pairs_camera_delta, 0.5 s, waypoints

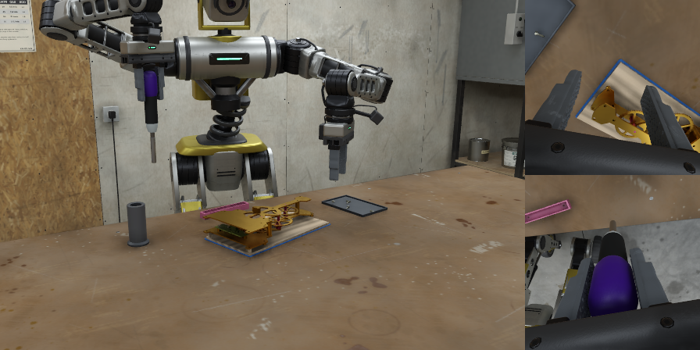R -256 -182 1241, 1 96 26, -82 16 -55, 34. L 179 -7 1291, 0 97 24, -37 23 -90, 60. Base. Camera 450, -1 -97 -25

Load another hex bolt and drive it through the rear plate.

R: position x=-10 y=-2 z=+3 rotation rx=-0.5 ry=+1.2 rz=+0.4 grip=-34 | L: position x=-11 y=+1 z=-5 rotation rx=+0.0 ry=+1.5 rz=+0.5 | base forward=+0 left=+0 turn_left=+12.5
